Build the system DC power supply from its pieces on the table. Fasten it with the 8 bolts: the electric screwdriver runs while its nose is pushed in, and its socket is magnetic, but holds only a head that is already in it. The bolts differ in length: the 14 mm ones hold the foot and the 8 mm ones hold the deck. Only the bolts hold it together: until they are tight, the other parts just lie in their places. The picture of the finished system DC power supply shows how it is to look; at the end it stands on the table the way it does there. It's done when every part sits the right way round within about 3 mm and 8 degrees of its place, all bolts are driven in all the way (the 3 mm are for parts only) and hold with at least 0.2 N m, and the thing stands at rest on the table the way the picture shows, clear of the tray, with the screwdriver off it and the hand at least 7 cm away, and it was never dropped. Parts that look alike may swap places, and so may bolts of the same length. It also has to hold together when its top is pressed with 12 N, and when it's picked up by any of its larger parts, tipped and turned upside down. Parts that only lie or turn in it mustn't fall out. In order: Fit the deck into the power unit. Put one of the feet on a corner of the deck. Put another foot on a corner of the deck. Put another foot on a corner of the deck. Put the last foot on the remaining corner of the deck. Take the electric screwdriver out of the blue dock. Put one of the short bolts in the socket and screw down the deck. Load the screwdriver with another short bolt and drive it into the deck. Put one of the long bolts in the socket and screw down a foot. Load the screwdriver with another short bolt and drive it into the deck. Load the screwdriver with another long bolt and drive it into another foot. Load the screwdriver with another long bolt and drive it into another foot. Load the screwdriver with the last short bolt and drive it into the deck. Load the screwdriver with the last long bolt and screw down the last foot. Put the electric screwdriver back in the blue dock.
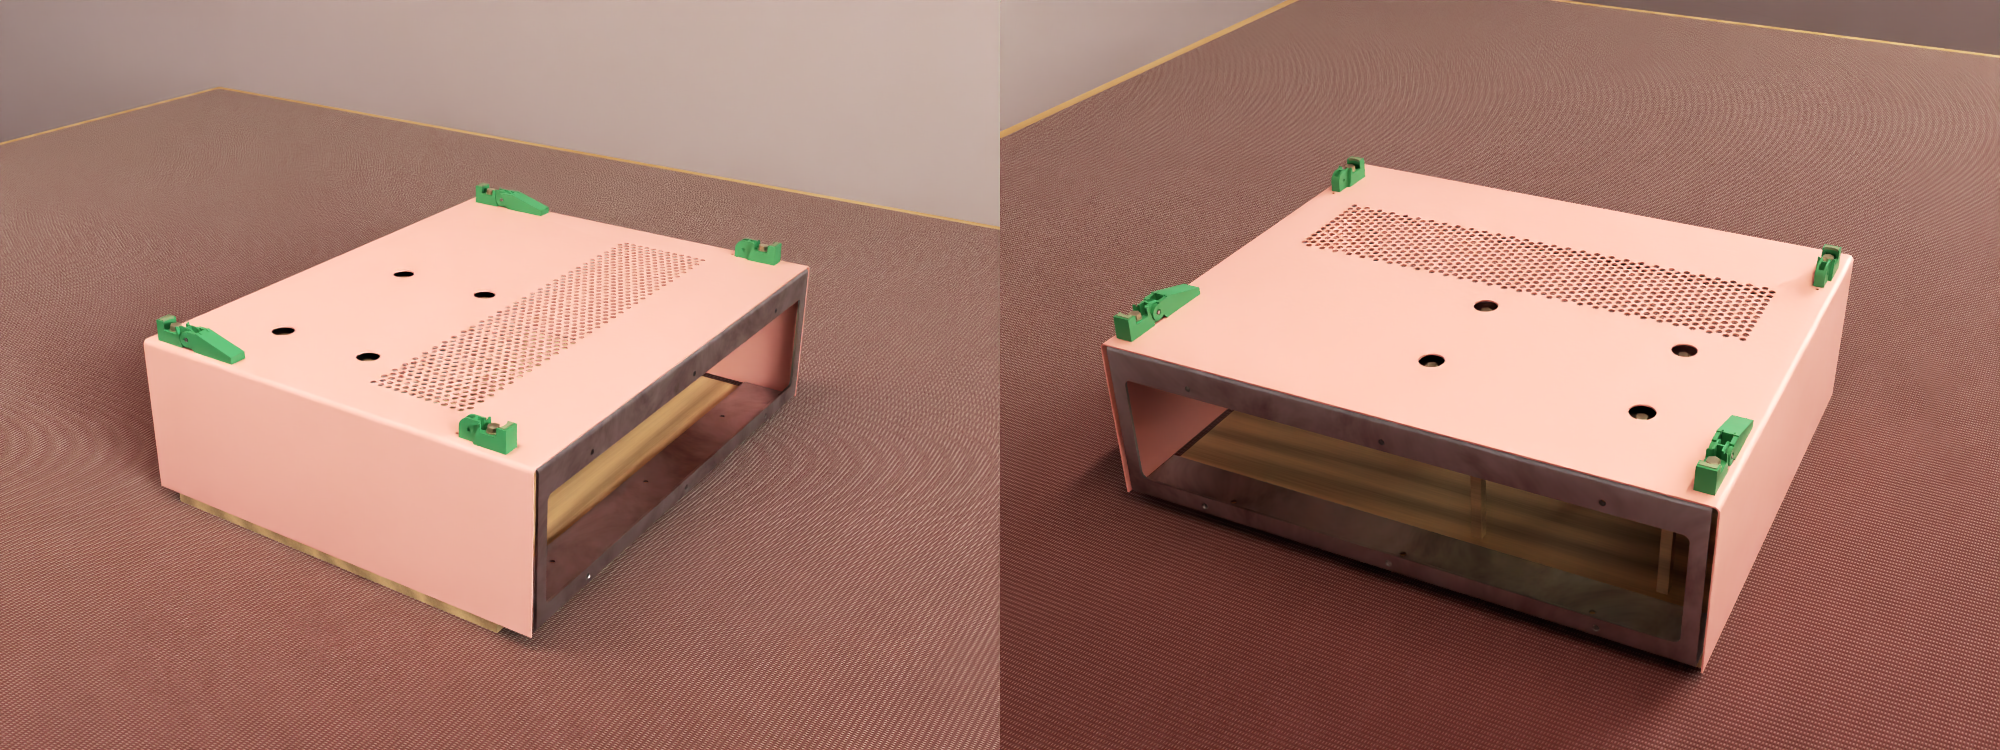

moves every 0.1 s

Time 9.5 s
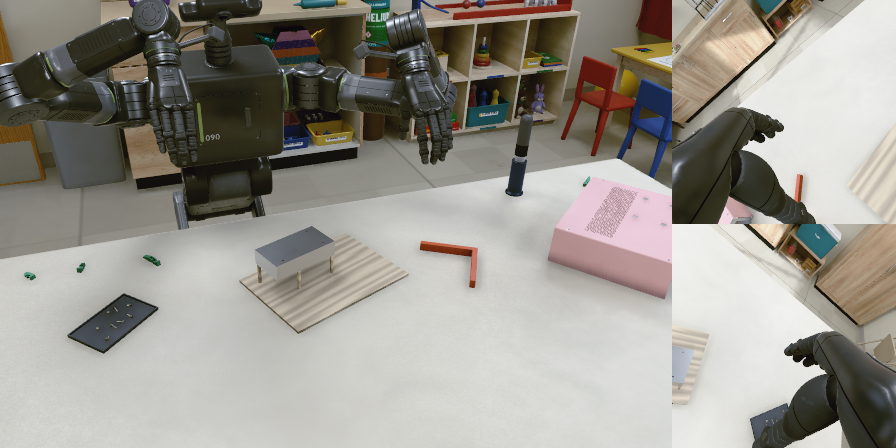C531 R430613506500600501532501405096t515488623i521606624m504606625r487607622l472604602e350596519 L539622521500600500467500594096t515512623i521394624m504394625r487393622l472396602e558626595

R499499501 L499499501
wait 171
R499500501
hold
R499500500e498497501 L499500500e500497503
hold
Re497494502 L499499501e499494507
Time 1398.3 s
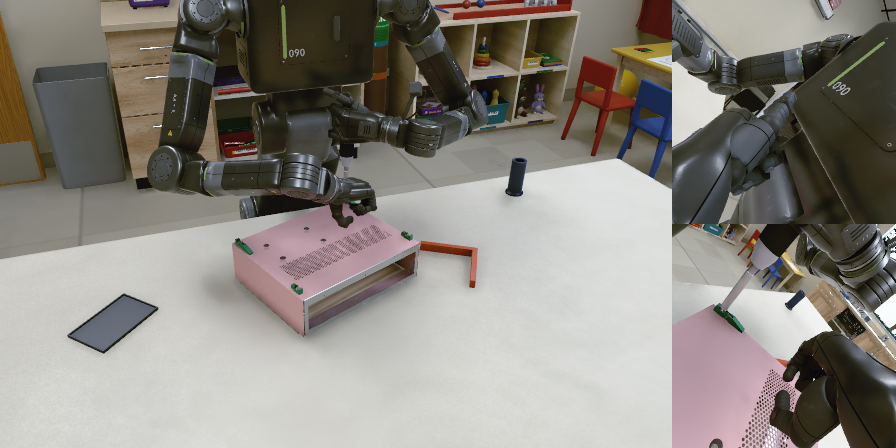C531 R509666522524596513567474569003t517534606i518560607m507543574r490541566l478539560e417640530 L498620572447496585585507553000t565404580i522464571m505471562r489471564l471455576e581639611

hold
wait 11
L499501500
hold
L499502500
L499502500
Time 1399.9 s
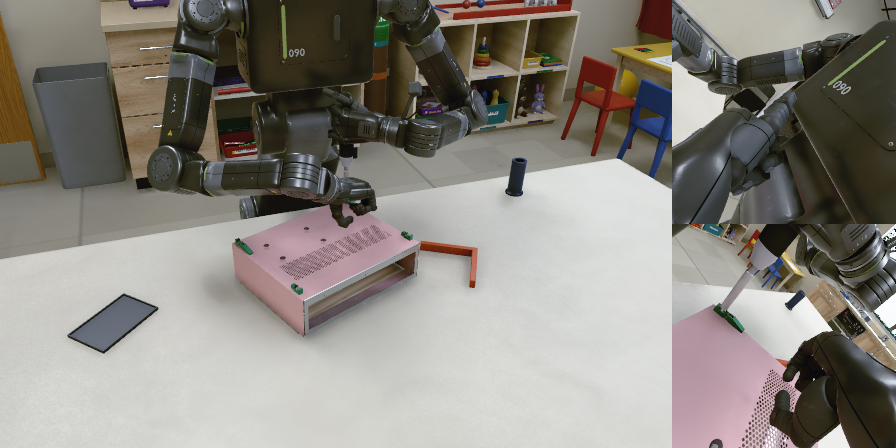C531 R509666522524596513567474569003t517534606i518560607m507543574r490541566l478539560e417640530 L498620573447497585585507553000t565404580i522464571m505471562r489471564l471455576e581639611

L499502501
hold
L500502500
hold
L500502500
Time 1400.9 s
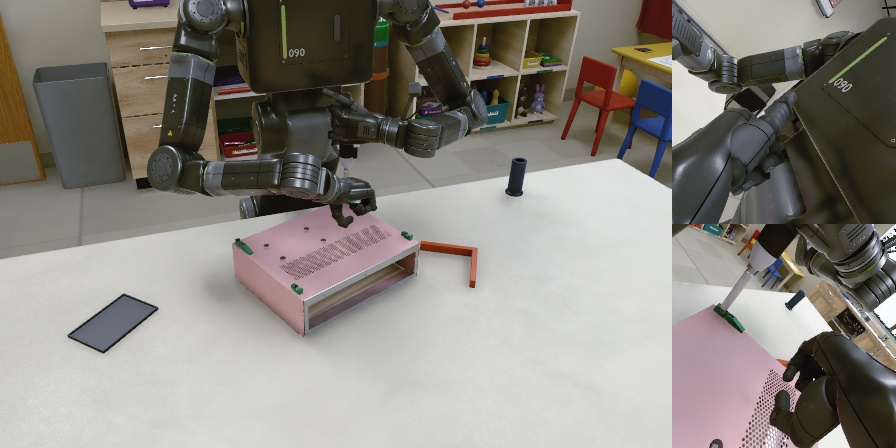C531 R509666522524596513567474569003t517534606i518560607m507543574r490541566l478539560e417640530 L498621573447497585585507553000t565404580i522464571m505471562r489471564l471455576e581639611

hold
L500502499
hold
hold
hold
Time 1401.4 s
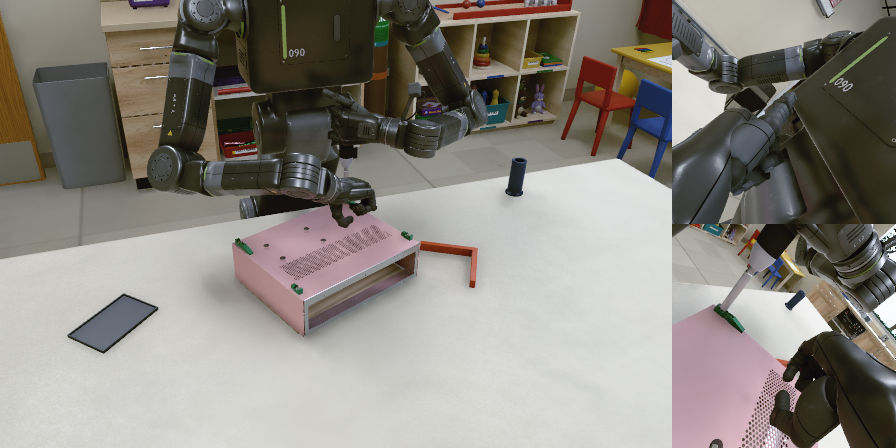C531 R509666522524596513567474569003t517534606i518560607m507543574r490541566l478539560e417640530 L498621573447497585585507553000t565404580i522464571m505471562r489471564l471455576e581639611

hold
L500502500
hold
L499502500
L499502499
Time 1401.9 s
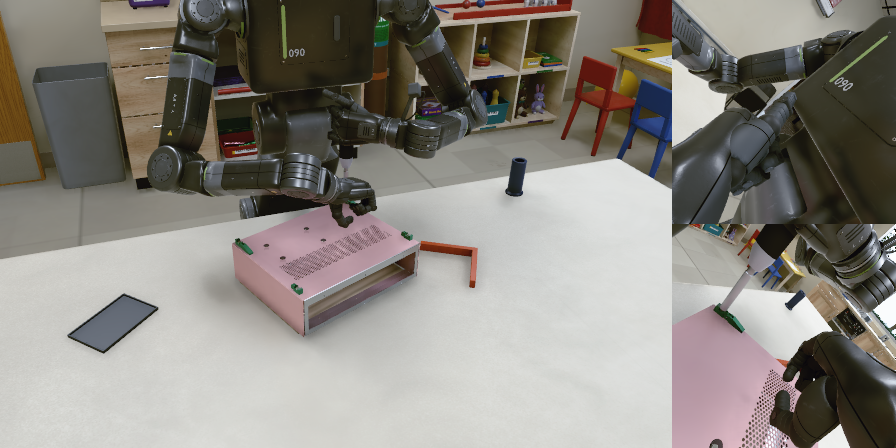C531 R509666522524596513567474569003t517534606i518560607m507543574r490541566l478539560e417640530 L498622573447498585585507553000t565404580i522464571m505471562r489471564l471455576e581639611

hold
L500502500
L500502500
hold
L500502499
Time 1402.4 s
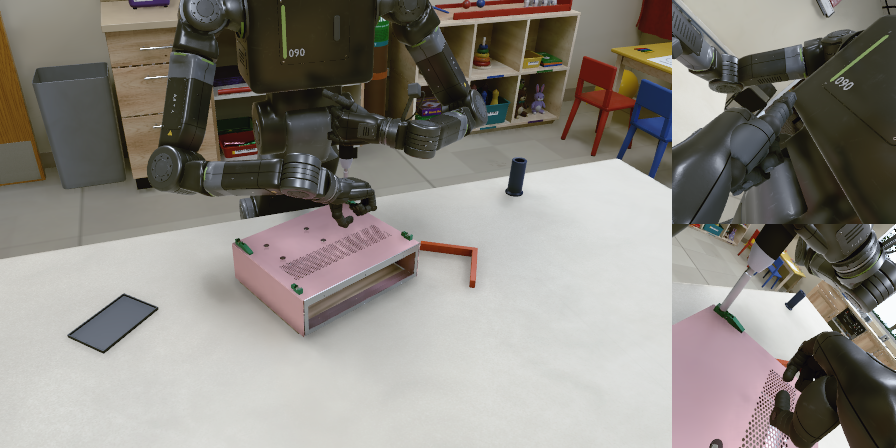C531 R509666522524596513567474569003t517534606i518560607m507543574r490541566l478539560e417640530 L498622573447498585585507553000t565404580i522464571m505471562r489471564l471455576e581639611

hold
hold
L500503499
hold
L499502500
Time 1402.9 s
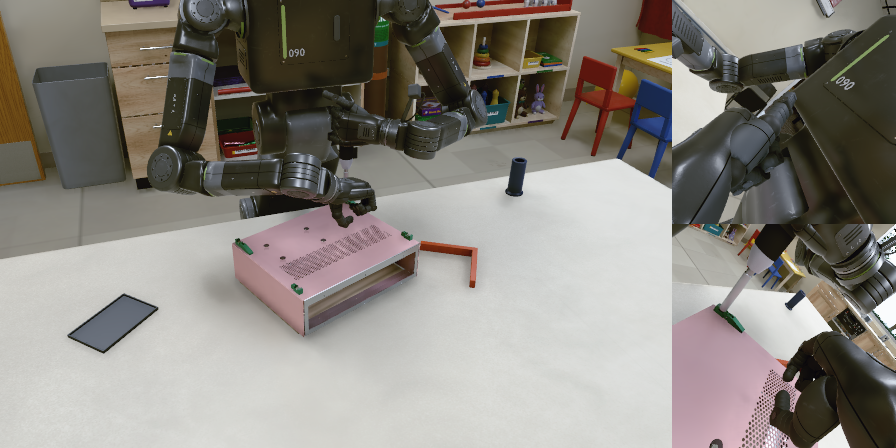C531 R509666522524596513567474569003t517534606i518560607m507543574r490541566l478539560e417640530 L498622573447498585585507553000t565404580i522464571m505471562r489471564l471455576e581639611

hold
hold
L500502499
hold
hold
